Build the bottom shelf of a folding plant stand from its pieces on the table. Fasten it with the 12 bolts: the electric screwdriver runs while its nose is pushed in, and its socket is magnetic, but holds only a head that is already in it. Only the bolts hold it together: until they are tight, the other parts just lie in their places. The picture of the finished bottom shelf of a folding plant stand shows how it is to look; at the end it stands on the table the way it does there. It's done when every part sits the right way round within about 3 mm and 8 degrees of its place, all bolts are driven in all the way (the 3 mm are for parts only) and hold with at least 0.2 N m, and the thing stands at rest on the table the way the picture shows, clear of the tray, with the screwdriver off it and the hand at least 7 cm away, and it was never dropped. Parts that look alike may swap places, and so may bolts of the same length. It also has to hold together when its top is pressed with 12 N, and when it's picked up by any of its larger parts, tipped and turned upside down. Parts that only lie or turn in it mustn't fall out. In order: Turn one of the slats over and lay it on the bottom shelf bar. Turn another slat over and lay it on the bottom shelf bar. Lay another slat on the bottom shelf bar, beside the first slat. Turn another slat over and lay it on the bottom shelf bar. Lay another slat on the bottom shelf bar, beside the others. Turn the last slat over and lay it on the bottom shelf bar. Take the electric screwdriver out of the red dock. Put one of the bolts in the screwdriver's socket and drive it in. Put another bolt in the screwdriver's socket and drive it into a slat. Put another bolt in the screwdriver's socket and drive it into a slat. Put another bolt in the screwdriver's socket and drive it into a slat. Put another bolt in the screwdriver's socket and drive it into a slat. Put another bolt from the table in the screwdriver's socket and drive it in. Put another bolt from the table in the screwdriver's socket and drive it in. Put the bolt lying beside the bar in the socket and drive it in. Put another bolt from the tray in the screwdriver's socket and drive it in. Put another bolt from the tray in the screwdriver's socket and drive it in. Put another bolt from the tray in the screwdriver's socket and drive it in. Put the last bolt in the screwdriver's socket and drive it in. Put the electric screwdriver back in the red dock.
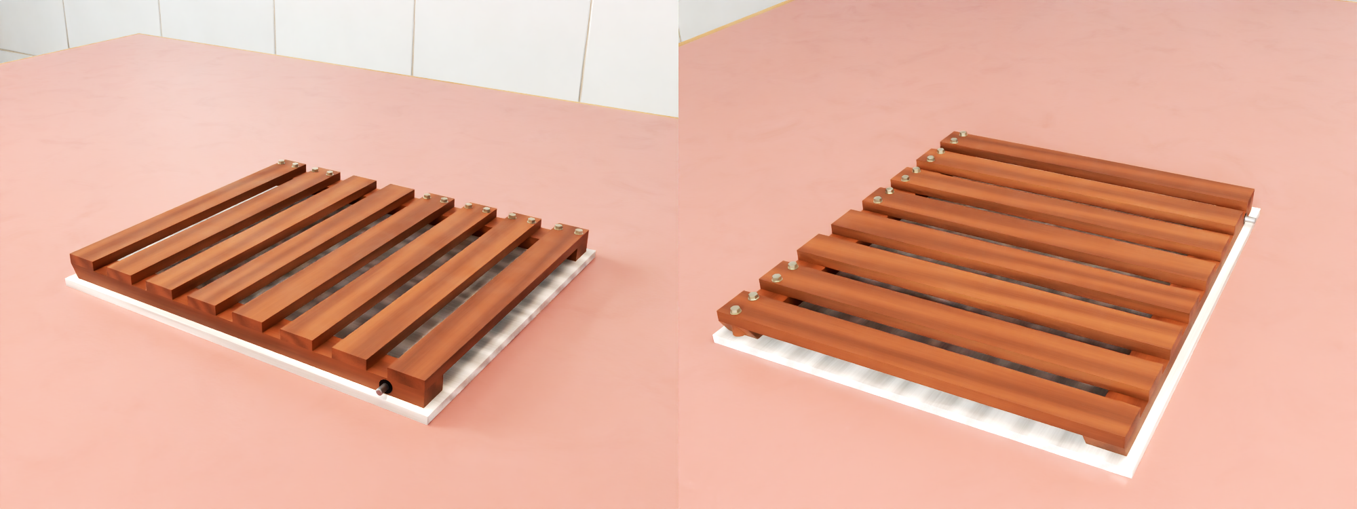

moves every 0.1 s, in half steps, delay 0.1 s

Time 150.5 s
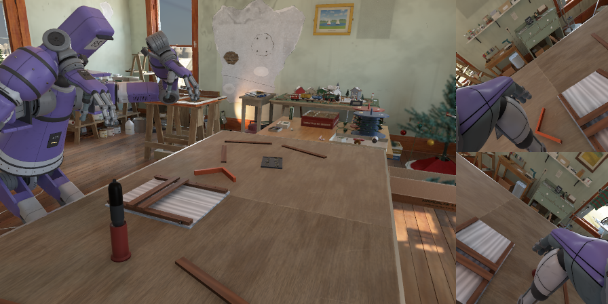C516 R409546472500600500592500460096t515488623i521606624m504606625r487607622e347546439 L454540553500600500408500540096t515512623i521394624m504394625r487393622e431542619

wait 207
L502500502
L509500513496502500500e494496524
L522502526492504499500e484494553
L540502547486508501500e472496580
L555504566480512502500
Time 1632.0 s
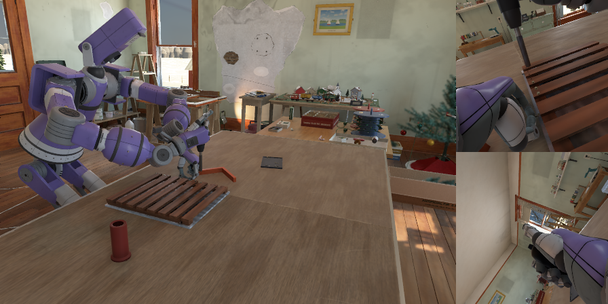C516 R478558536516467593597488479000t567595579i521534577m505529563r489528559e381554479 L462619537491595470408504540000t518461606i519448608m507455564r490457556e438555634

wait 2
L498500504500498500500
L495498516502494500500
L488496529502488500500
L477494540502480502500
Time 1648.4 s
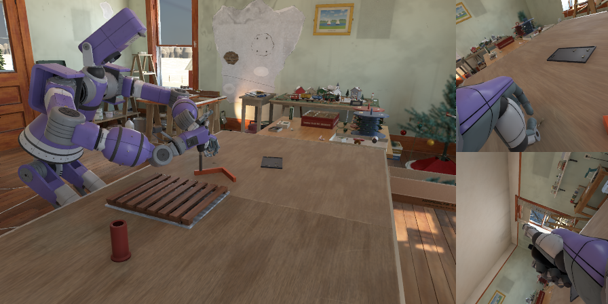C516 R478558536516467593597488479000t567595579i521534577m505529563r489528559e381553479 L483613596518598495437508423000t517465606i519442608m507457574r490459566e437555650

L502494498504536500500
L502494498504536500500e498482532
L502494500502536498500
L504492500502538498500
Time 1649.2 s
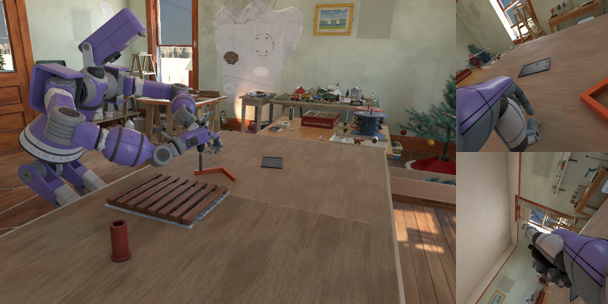C516 R478558536516467593597488479000t567595579i521534577m505529563r489528559e381554479 L484610595515598490405512471000t517465606i519442608m507457574r490459566e435550664

L504492498502536498500
L504492498502536498500
L502494498504536500500
L502494498504538500500e492482523
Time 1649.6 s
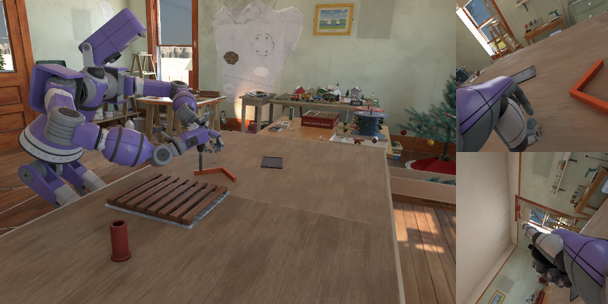C516 R478558536516467593597488479000t567595579i521534577m505529563r489528559e381554479 L485608595513599489401513499000t517465606i519442608m507457574r490459566e434547671

L502494498502536500500
L504494500502536500500
L504496500502536500500
L504498500504536500500
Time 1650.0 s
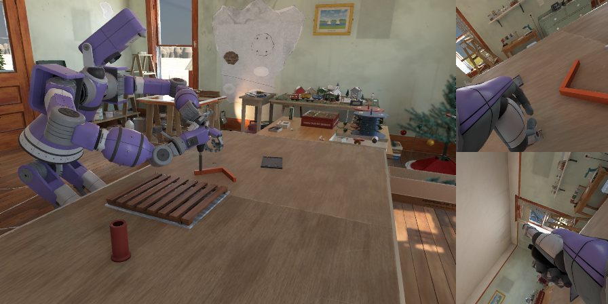C516 R478558536516467593597488479000t567595579i521534577m505529563r489528559e381554479 L485607594510599488404513526000t517465606i519442608m507457574r490459566e432544675

L502498498504538498500e495480512
L502498498502538498500
L502500500502536500500
L504502502502536500500
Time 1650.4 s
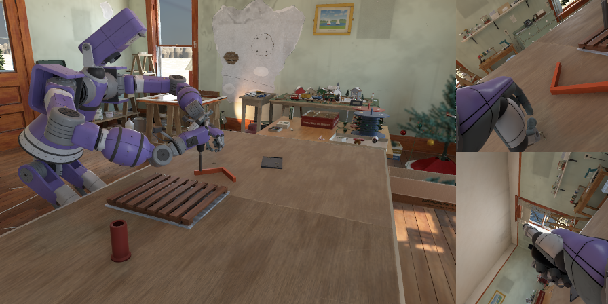C516 R478558536516467593597488479000t567595579i521534577m505529563r489528559e381554479 L486607594508599489414512549000t517465606i519442608m507457574r490459566e431541678

L506502502504538500500
L506502502504536500500
L504502500502536500500
L504502502502536498500e505492490
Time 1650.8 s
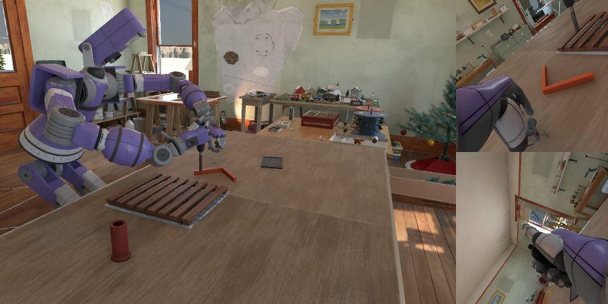C516 R478558536516467593597488479000t567595579i521534577m505529563r489528559e381554479 L487607595504599490432511573000t517465606i519442608m507457574r490459566e431537677

L506500502504538498500
L506500500504538498500
L504504500504538500500
L504502500504538500500
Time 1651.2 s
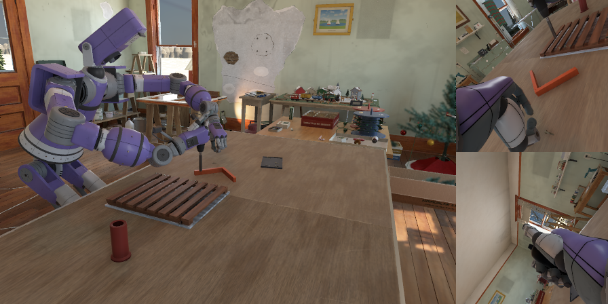C516 R478558536516467593597488479000t567595579i521534577m505529563r489528559e381554479 L488607595503600491452509587000t517465606i519442608m507457574r490459566e432538676

L502502500502538500500
L502502500502536498500
L504502500504536498500
L504502500504538498500
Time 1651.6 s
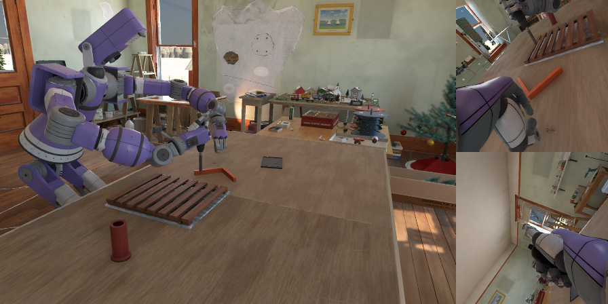C516 R478558536516467593597488479000t567595579i521534577m505529563r489528559e381554479 L489608595501600493480507598000t517465606i519442608m507457574r490459566e433545672

L504502500504538500500e513508461
L504510500504536500500
L504518500504534498500
L502526500502526498500
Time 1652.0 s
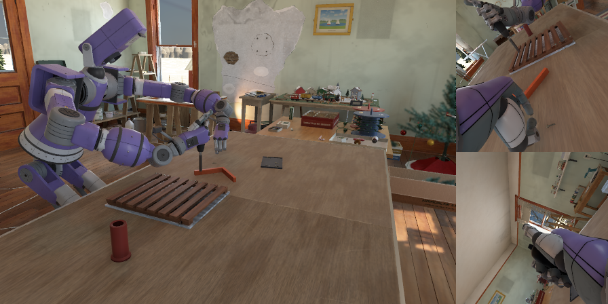C516 R478558536516467593597488479000t567595579i521534577m505529563r489528559e381554479 L489609595500600495508505600000t517465606i519442608m507457574r490459566e436548664

L502530500
L500526502
L500514502
hold
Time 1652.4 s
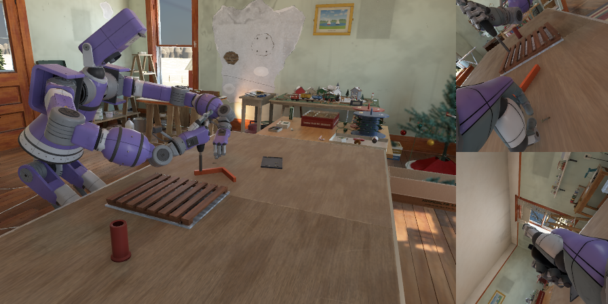C516 R478558536516467593597488479000t567595579i521534577m505529563r489528559e381554479 L490615595500600496516504599000t517465606i519442608m507457574r490459566e437552659

hold
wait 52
L494506502500504500500
L486514501500508500500
L480520502500510502500
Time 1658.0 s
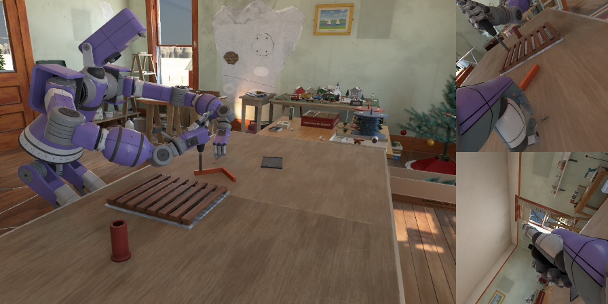C516 R478558536516467593597488479000t567595579i521534577m505529563r489528559e381554479 L489615596500600496517504598000t517465606i519442608m507457574r490459566e437553659

L480522502502512502500
L486520501
L492516499500504500500
L498512500
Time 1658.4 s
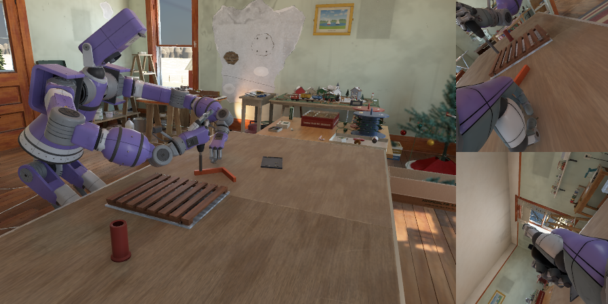C516 R478558536516467593597488479000t567595579i521534577m505529563r489528559e381554479 L486619596499600497524503597000t517465606i519442608m507457574r490459566e436555659

L500510500
hold
L498504500
Lt500499500
hold
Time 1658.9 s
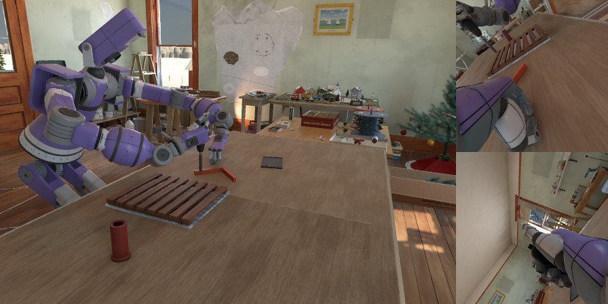C516 R478558536516467593597488479000t567595579i521534577m505529563r489528559e381554479 L485622596499600496525504597000t517464606i519442608m507457574r490459566e436556658

hold
Li499500500
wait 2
L500502500t501500501
L500500502e502492500
Lt500496500i500505500
hold
Lt500496500i501505500
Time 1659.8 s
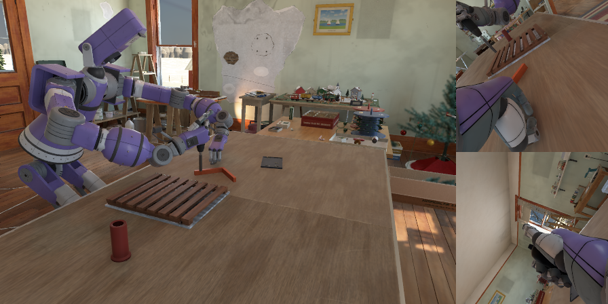C516 R478558536516467593597488479000t567595579i521534577m505529563r489528559e381554479 L485622596499600497525504597000t518463606i518443608m507457574r490459566e436555658

Lt500497500i500504500
Lt500497500
Lt500500499i500501499
Lt501498497i501503497m500500498r500500498
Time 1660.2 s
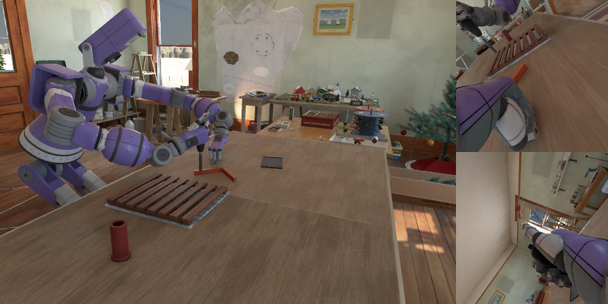C516 R478558536516467593597488479000t567595579i521534577m505529563r489528559e381554479 L485622596499600497525504597000t517460607i519447608m507457574r490459566e436555658

Lm500500497r500500497
Lt501497498i501504498m500500497
Lm500500497r500500497
Lt500496499i500504499m500500497r500500497
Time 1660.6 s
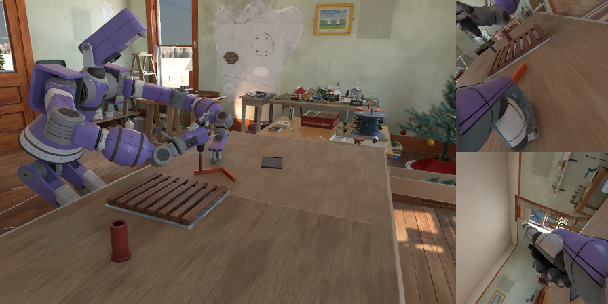C516 R478558536516467593597488479000t567595579i521534577m505529563r489528559e381554479 L485622596499600497525504597000t518460605i519447607m507457572r490459564e436555658

Lt500495498i500505498m500500497
L500498500t501494497i501505497m500500497r500500497
L500494500t501494497m500500497
L500488500m500500497r500499497
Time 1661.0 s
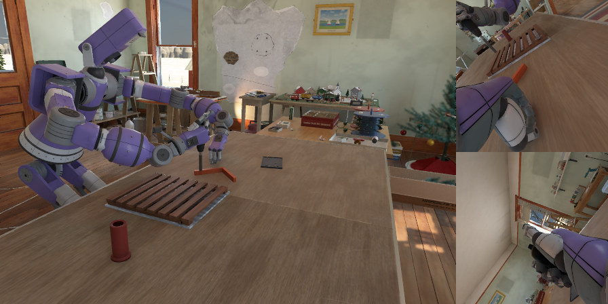C516 R478558536516467593597488479000t567595579i521534577m505529563r489528559e381554479 L485622596499600497525504597000t517460606i519448608m507457568r490459561e436555658

L500484498m500500497
L500480498r500499498
L500478500m500499498r500499498
L500482500
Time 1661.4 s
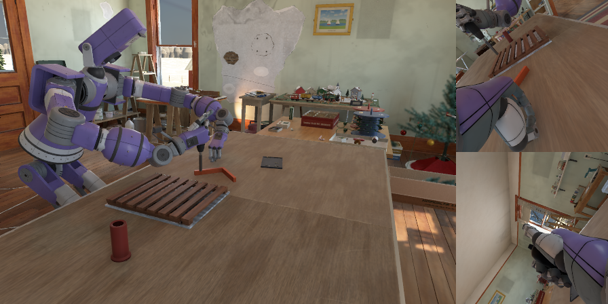C516 R478558536516467593597488479000t567595579i521534577m505529563r489528559e381554479 L485619596499600497525504597000t518460606i519448608m507456565r490458557e436554659

Lm500499499r500499499
hold
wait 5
Lt501493496i501506496
Lt502488493i502511493m500500501r500500501
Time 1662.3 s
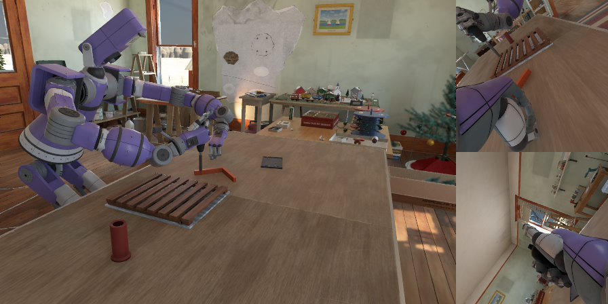C516 R478558536516467593597488479000t567595579i521534577m505529563r489528559e381554479 L485616596499600497525504597000t518460606i519448608m507455563r490457556e436553660

Lt502485491i503514491
Li503514490
Lt502484490
Li503515489m500500499r500500499
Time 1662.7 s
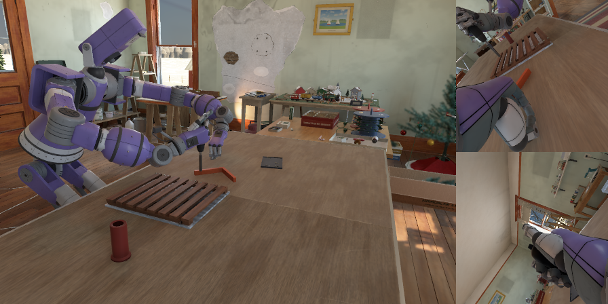C516 R478558536516467593597488479000t567595579i521534577m505529563r489528559e381554479 L485616596499600497525504597000t518460606i519448608m507455564r490457557e436553660

hold
hold
hold
hold
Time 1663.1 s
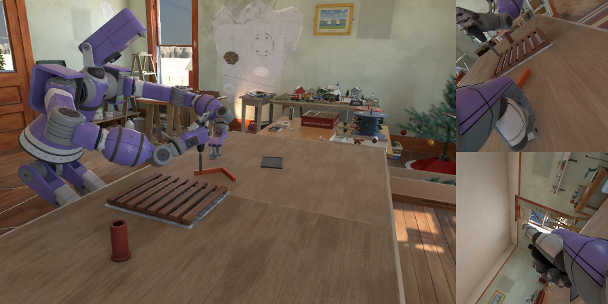C516 R478558536516467593597488479000t567595579i521534577m505529563r489528559e381554479 L485616596499600497525504597000t518459606i520448608m507455563r490457556e436553660

hold
hold
hold
L500488502
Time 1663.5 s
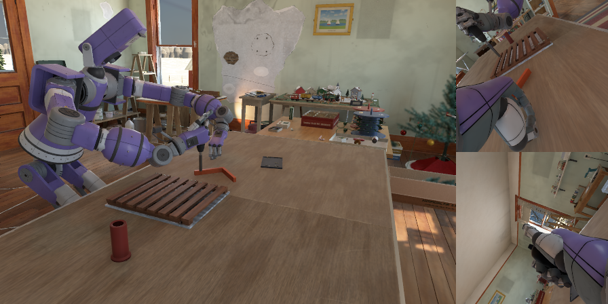C516 R478558536516467593597488479000t567595579i521534577m505529563r489528559e381554479 L485616596499600497525504597000t518459606i520448608m507455563r490457556e436553660

L500474502
L495460508497506492500
L491456517493516483500
L488460527490522479500
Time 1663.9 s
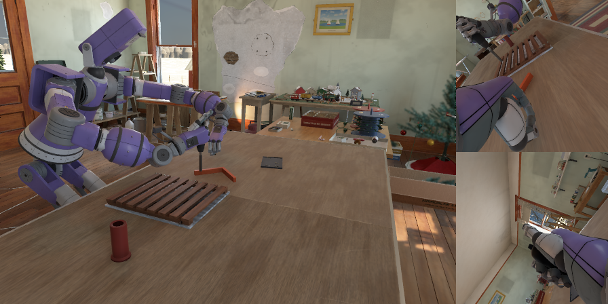C516 R478558536516467593597488479000t567595579i521534577m505529563r489528559e381554479 L485610597503600495528504596000t517459606i520448608m507455563r490457556e436550663

L484474529488524477500e480488555
L484482529488524475500
L484484531488526475500
L484486531488524477500t503485490
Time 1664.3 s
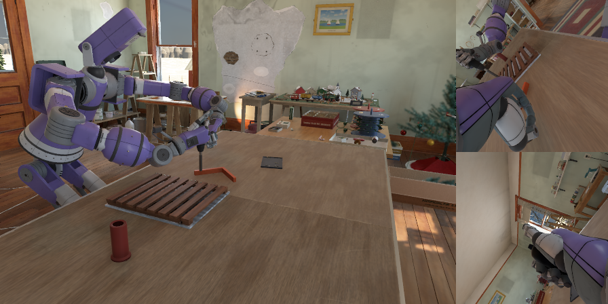C516 R478558536516467593597488479000t567595579i521534577m505529563r489528559e381553479 L482604603519597485545505589000t517459606i520448608m507455563r490457556e432548674

L484486531488524475500
L484484531488526475500
L482484529488526475500i503514490
L484486531488524475500
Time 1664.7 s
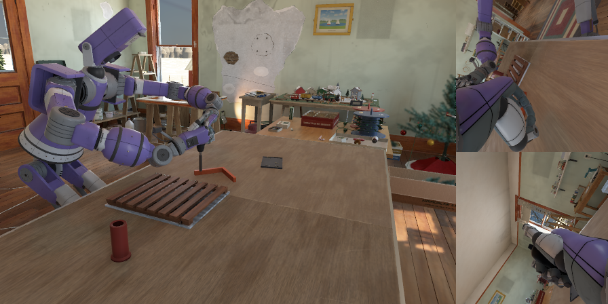C516 R478558536516467593597488479000t567595579i521534577m505529563r489528559e381554479 L479601608531591473560503580000t517459606i520448608m507455563r490457556e426549684

L486486531488524477500
L486484531488526475500
L486484529488524475500e473496532
L486484531488524475500
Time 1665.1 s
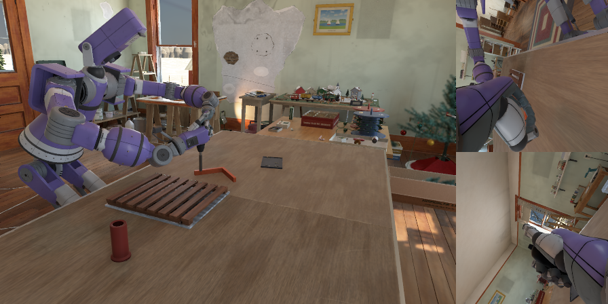C516 R478558536516467593597488479000t567595579i521534577m505529563r489528559e381553479 L476597615543579457575496566000t517459606i519448608m507455563r490457556e419550693

L488484531488524475500
L490488525492520479500
L495492518495516488500
L497494508496510494500
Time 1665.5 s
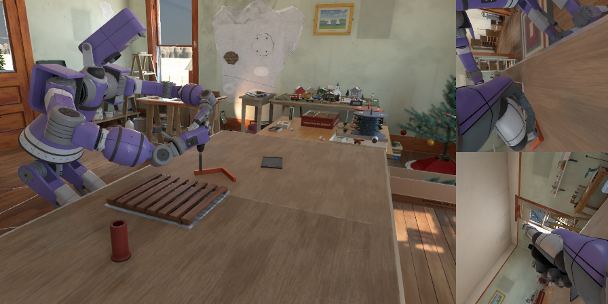C516 R478558536516467593597488479000t567595579i521534577m505529563r489528559e381554479 L474594620547568444583487554000t517459606i519448608m507455563r490457556e414549699

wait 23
Lt503484489
hold
hold
hold
hold
hold
hold
hold
hold
hold
hold
hold
hold
hold
hold
hold
Li503513491
hold
hold
hold
hold
Lt504484489
hold
R501496508502500500500
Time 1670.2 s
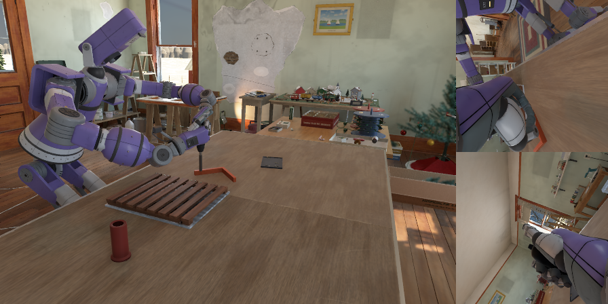C516 R478558536516467593597488479000t567595579i521534577m505529563r489528559e381554479 L474593621547567442585486551000t517459606i519448608m507455563r490457556e413550699

R504492520504500500500
R511486541508496503500
R517480562514492503500
R524476578518492503500
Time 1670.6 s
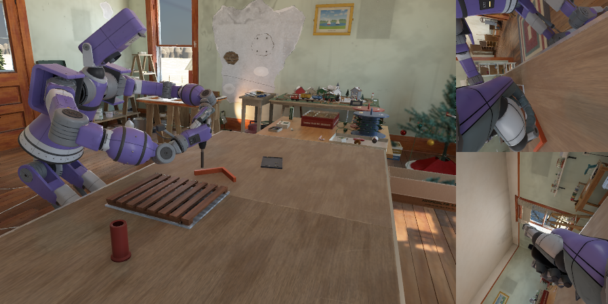C516 R479556542514462591598490481000t567595579i521534577m505529563r489528559e383555480 L473593620547567442585486551000t517459606i519448608m507455563r490457556e413550699

R527474588520492506500e549518540
R527472592520490506500
R527470596522490504500r500501498
R529470594522492504500e554520560
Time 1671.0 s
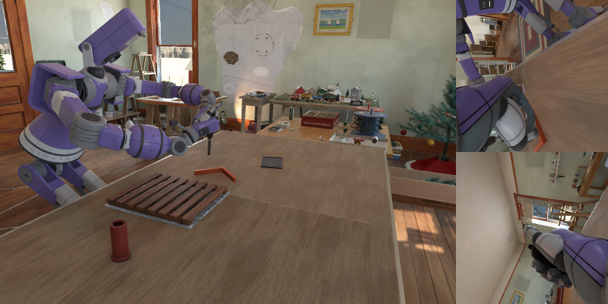C516 R485550561509449585599495487000t567595579i521534577m505529563r489528559e393559488 L474593621547567442585486551000t517459606i519448608m507455563r490457556e413549699

R531468591522492506500
R529466587520490506500
R527468586520490504500
R525468588522492504500e546510578
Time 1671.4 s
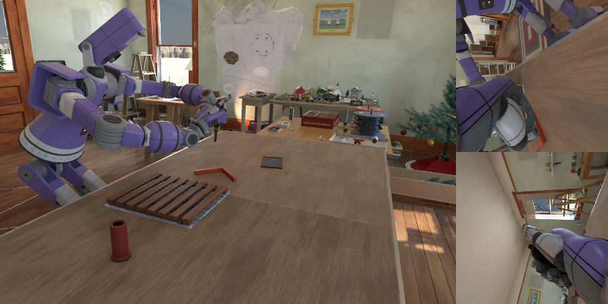C516 R491543580505436577600500494000t567595579i521534577m505529563r489528559e404563502 L474593621547567442585486551000t517459606i519448608m507455563r490457556e413549699

R525468594522492506500
R521478586518492505500
R516490575516494503500
R508510557510496503500
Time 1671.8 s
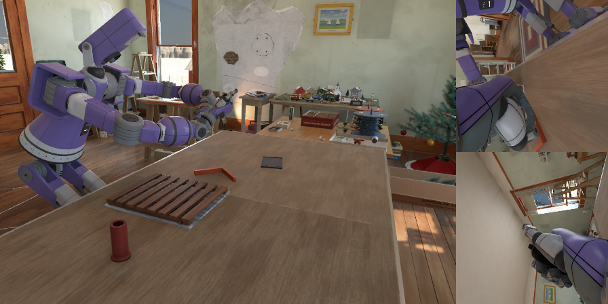C516 R496537598502425566600503501000t567595579i521534577m506529563r489528559e414565520 L474593621547567442585486551000t517459606i519448608m507455563r490457556e413549699

R499528544
R494534528502500502500
R492530519
R495518514
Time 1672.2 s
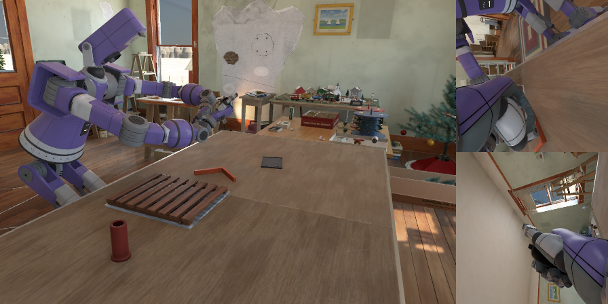C516 R496542606502423563600504502000t567595579i521534577m506529563r489528559e415568530 L474593621547567442585486551000t517459606i519448608m507455563r490457556e413549699

hold
hold
hold
hold
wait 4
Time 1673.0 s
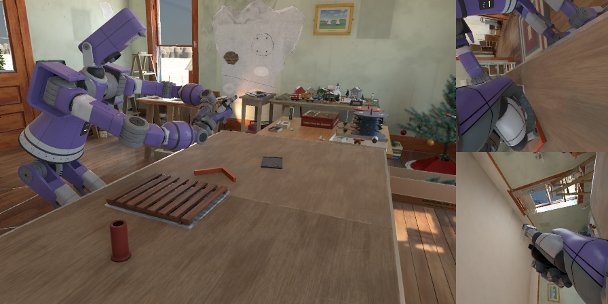C516 R495544608502423563600504502000t567595579i521534577m506529563r489528559e415570532 L474593621547567442585486551000t517459606i519448608m507455563r490457556e413549699

R500500500
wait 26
Lt504484488
hold
hold
hold
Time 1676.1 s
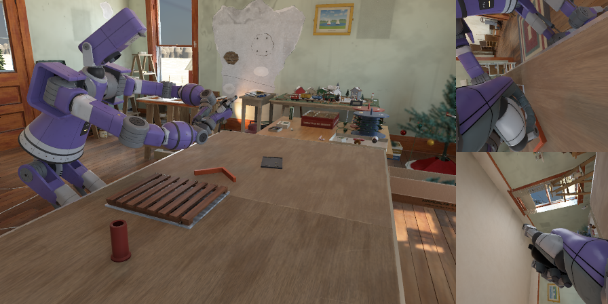C516 R495544608502423563600504502000t567595579i521534577m506529563r489528559e415570532 L474593621547567442585486551000t517459606i519449608m507455563r490457556e413549699

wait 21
Li503513492
hold
hold
hold
hold
hold
hold
hold
hold
hold
hold
hold
hold
hold
hold
hold
hold
L510502501
L522506504
L538508503
L550510504
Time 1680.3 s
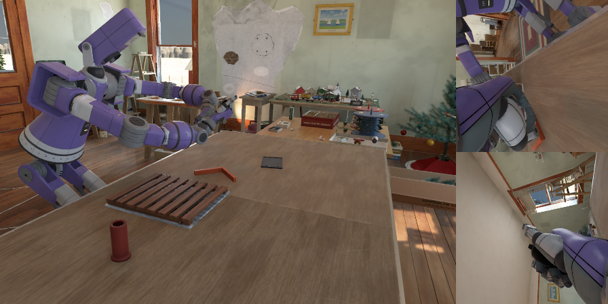C516 R495544608502423563600504502000t567595579i521534577m506529563r489528559e415570532 L477594621546567442585486551000t518459606i519449608m507455563r490457556e414550698

L554508502498498500500
L548504500
L532496496
L519486491502500500500
